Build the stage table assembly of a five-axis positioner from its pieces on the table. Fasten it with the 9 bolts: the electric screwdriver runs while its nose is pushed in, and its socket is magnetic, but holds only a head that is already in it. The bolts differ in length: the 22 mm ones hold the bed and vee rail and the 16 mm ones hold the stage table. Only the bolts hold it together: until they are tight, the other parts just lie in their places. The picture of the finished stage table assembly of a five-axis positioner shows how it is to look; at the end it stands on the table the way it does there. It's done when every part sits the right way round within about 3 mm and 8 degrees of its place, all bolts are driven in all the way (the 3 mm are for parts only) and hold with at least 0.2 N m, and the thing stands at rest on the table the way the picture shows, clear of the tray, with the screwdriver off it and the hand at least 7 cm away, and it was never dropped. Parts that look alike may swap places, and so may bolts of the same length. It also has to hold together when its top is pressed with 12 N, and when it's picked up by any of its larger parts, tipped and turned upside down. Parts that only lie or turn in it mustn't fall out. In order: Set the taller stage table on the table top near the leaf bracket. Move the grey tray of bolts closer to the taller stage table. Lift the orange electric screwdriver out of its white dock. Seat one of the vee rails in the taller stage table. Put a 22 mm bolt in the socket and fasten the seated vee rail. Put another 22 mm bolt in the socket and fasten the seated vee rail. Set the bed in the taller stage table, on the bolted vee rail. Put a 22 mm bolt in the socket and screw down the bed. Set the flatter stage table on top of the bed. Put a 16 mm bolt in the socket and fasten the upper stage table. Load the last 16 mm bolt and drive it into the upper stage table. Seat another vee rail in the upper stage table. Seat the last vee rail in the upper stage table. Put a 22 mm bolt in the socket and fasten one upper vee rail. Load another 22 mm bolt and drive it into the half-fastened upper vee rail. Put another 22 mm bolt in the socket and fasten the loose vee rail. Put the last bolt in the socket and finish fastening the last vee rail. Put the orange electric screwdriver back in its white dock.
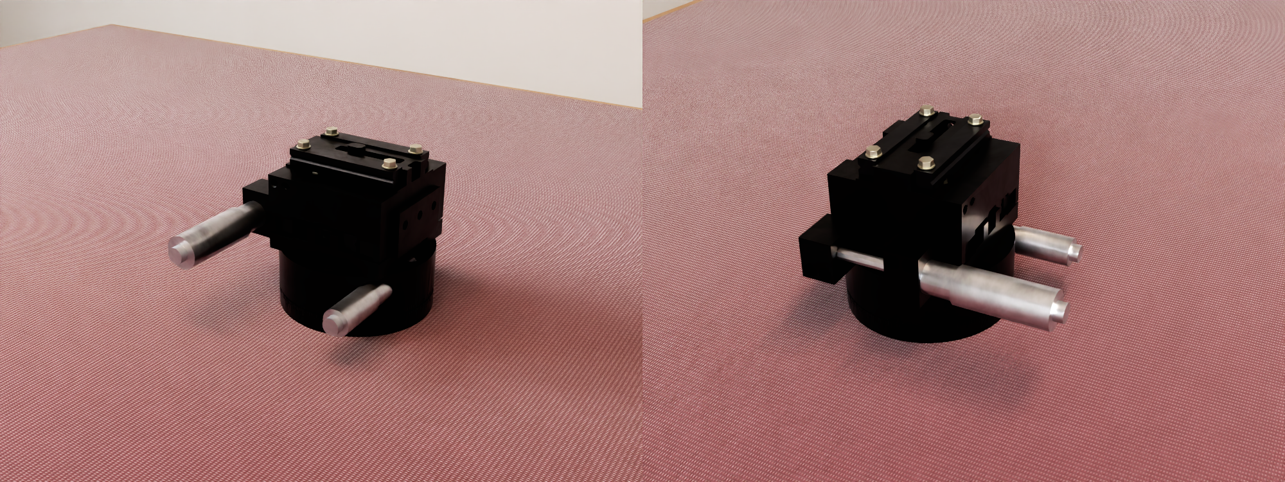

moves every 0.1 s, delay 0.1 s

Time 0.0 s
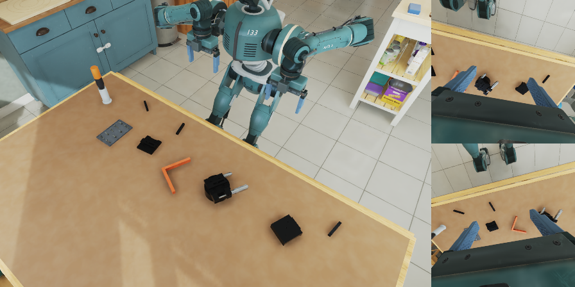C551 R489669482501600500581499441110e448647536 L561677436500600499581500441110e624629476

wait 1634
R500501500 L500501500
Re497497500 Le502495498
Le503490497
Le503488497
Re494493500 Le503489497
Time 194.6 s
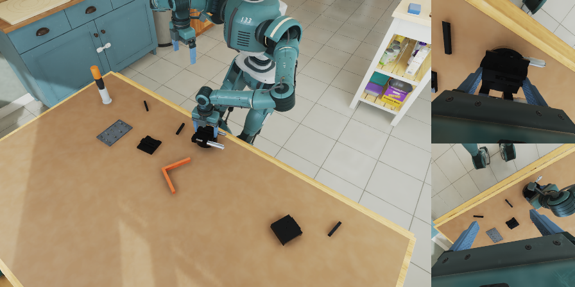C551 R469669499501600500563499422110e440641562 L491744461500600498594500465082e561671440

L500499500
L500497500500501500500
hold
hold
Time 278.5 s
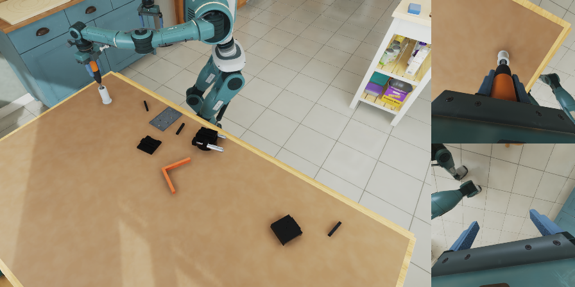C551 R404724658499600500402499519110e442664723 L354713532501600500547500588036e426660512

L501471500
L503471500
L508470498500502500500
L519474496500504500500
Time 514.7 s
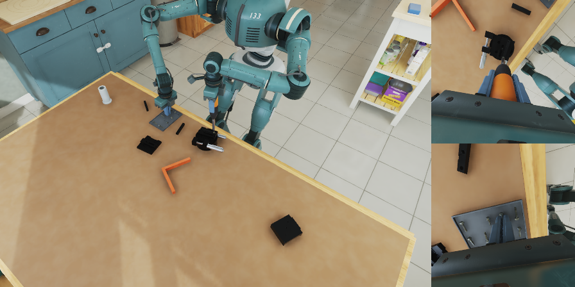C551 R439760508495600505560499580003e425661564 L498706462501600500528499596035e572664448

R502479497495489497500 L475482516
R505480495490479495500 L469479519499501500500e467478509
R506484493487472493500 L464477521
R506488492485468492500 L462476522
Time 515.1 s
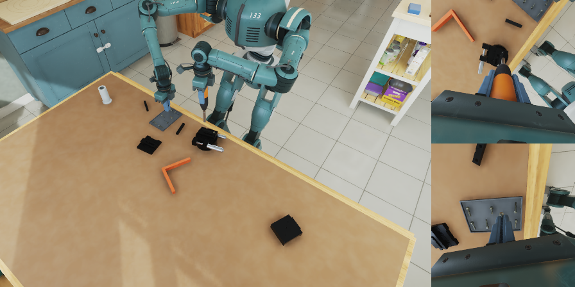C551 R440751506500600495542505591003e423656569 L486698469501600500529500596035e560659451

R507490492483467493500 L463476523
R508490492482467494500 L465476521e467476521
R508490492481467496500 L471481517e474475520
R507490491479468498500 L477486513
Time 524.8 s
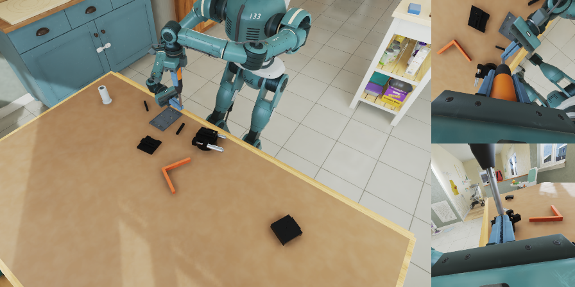C551 R463726483568502427427500432003e437708595 L461689483501600500526500597035e534647467

L501500500500462500500
L500500501500461500500
L500499501500461500500
L499499501500461500500
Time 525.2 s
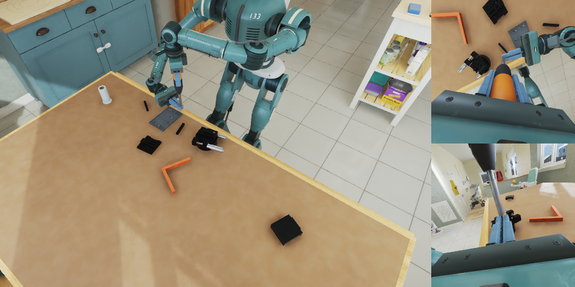C551 R463726483568502427427500432002e437708595 L461689483501600501465500594035e534647467

L499499500500461500500
L500499499500461500500
L501499499500461501500
L501499499500466501500
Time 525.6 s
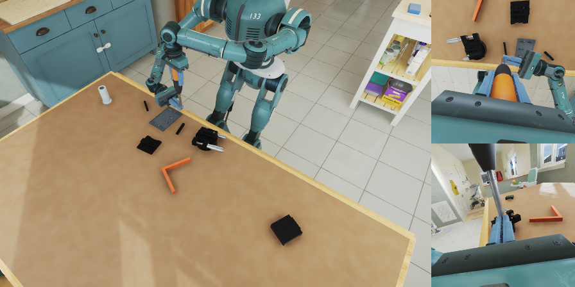C551 R463726483568502427427500432003e437708595 L461689483501600501424500565035e534646467

R501500500 L500500500500485500500
L500500501500501500500
L500500501
hold
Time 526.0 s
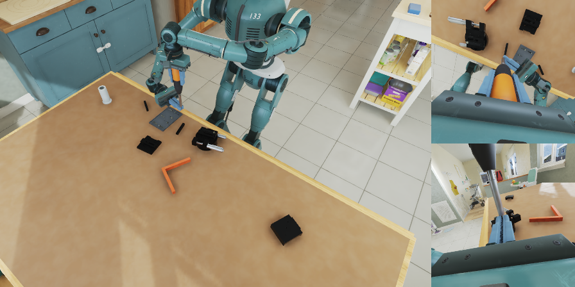C551 R463726483568502427427500432003e437708595 L461689483500600501409500542035e534646467

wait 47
R500500500500500500514
R500500500500500500510
hold
hold
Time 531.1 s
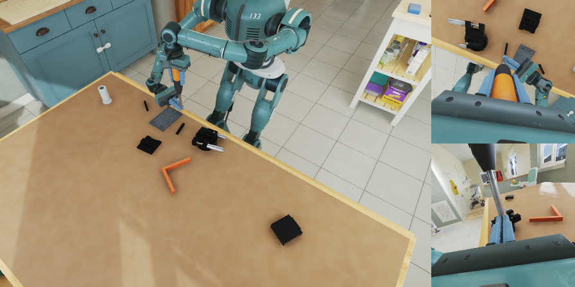C551 R463726483568502427427500432003e437708595 L461689483500600501410500543035e534646467

hold
hold
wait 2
R499500501
R495500506
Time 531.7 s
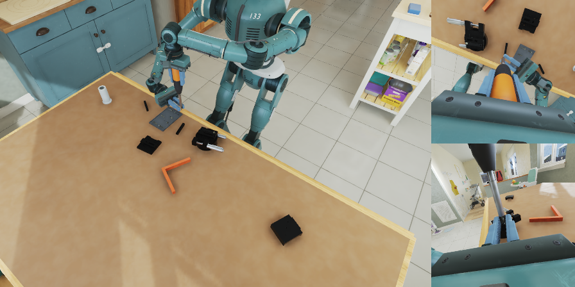C551 R463726482568502427427500432013e437708595 L461690483500600502410499543035e534646467

R489500512
R488500513
R490500512 L500499500500501500500
R492500509 L503499499500505500500
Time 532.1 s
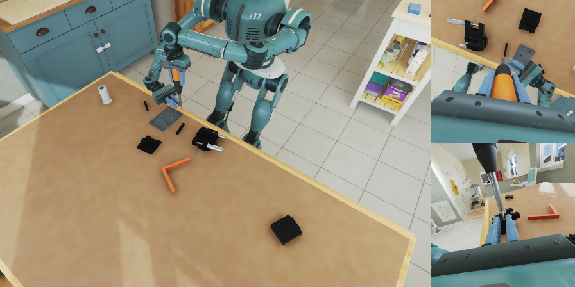C551 R458726488568502427427500432013e436707599 L461690483500600502410499544035e534646467

R495500506 L506500497500510500500
R496500503 L511504493500518500500
R497500502 L515508490500526500500
L518511488500531500500
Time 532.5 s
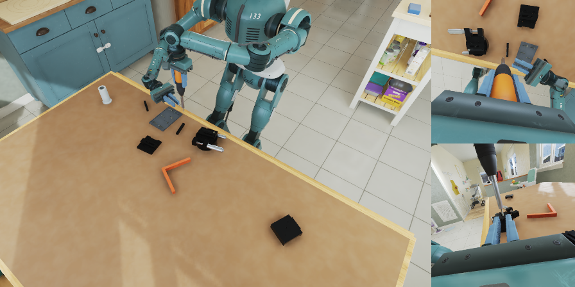C551 R456726489568502427427500432013e436706600 L465691481500600501421499561035e537647465

L520512487500535500500
L521513486500536500500
L521513485500536500500
L520513486500536500500
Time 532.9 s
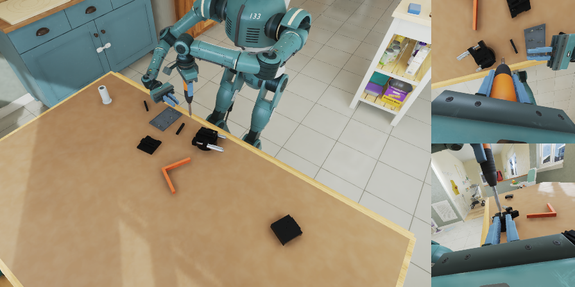C551 R456726489568502427427500432013e436706600 L473697475500600501462499593035e545651458

L519512488500535500500
L516510490500530499500
L513508491500523499500
L509505493500517500500
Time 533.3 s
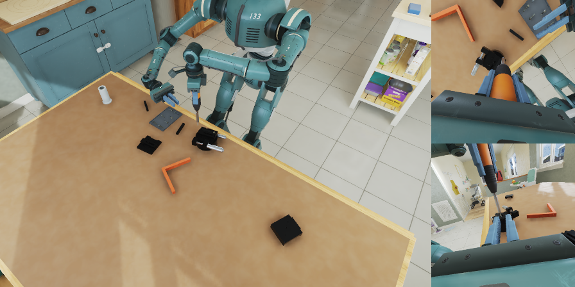C551 R456726489568502427427500432013e436706600 L481703470501600500509500600035e554655453

L506502496500512500500
L504501498500507500500
L503501499500505500500
L502500499500503500500
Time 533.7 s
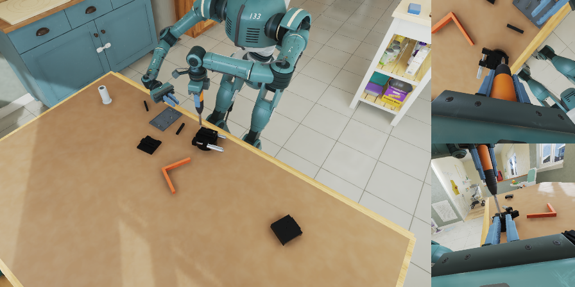C551 R456726489568502427427500432013e436706600 L484704468501600500526500597035e557656452

L502499499500502500500
L501499500
hold
hold
hold
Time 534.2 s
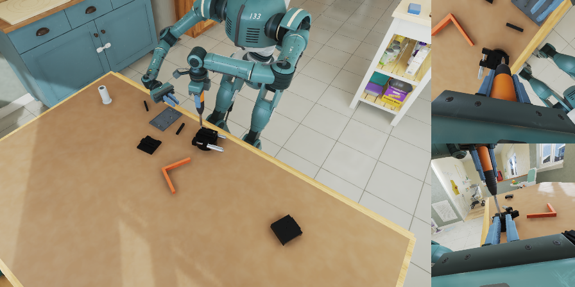C551 R456726489568502427427500432013e436706600 L484705468501600500528500596035e558656452

hold
hold
hold
hold
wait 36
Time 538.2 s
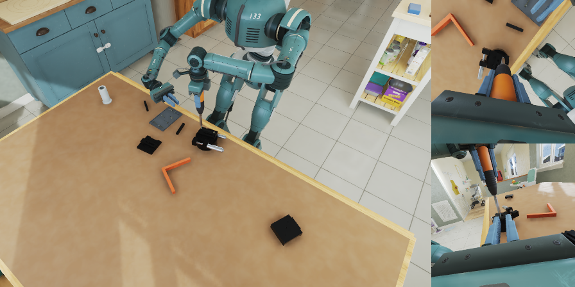C551 R456726489568502427427500432013e436706600 L484704468501600500528500596035e558656452

hold
hold
hold
hold
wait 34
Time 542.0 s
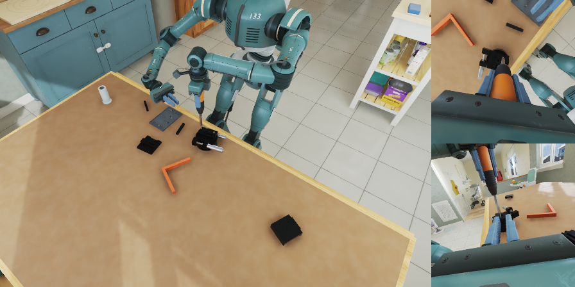C551 R456726489568502427427500432013e436706600 L484704468501600500528500596035e558656452

hold
hold
hold
hold
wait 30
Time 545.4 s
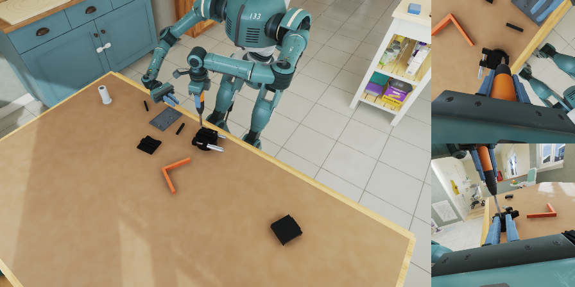C551 R456726489568502427427500432013e436706600 L484704468501600500528500596035e558656452

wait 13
L500500500
hold
L501501500
L501501500
L501502500
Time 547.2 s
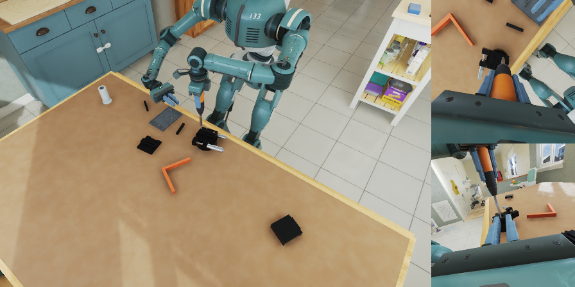C551 R456726489568502427427500432013e436706600 L484705468501600500528500596035e558656452

L500502500
L500503500
L500503500
L501504500
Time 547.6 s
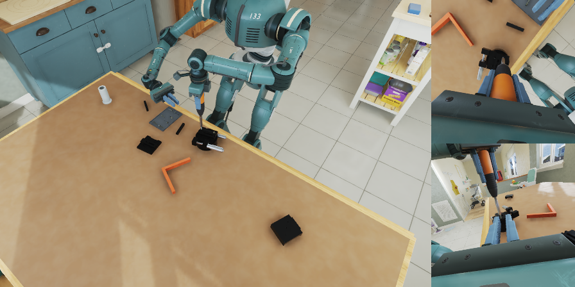C551 R456726489568502427427500432013e436706600 L485707468501600500528500596035e558657452

L501504500
L500504500
L500504500
L500503500
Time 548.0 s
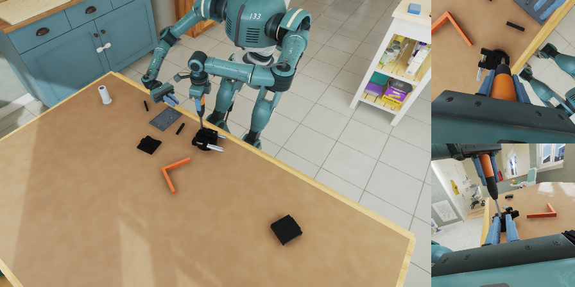C551 R456726489568502427427500432013e436706600 L485709468501600500528500596035e558658452

L500499500
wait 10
L500501500
L500503500
L500505500
L500505500
